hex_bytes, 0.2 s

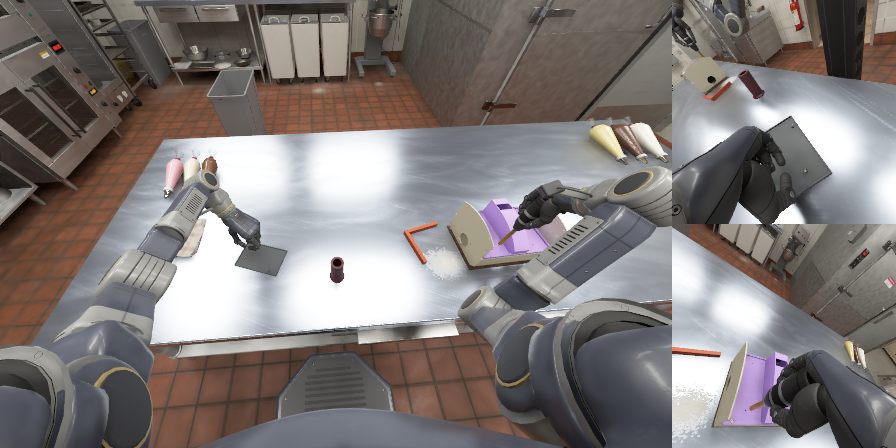R 480 442 342, 2 100 2, 27 -3 96, 27, tips 16 27 124, 23 69 125, 6 69 124, -10 43 56, -22 41 51. L -292 645 377, -9 98 -16, -95 -4 32, 3, tips 18 -34 107, 18 -60 108, 6 -44 74, -10 -40 66, -21 -39 59. Base. Camera 675, 0 80 59, 100 0 0

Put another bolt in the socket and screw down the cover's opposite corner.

8027F2869800800800DFE800800800800800800800800800800800800800800800800800800800800800F88800800800800800800800800800800800800800800800800800800
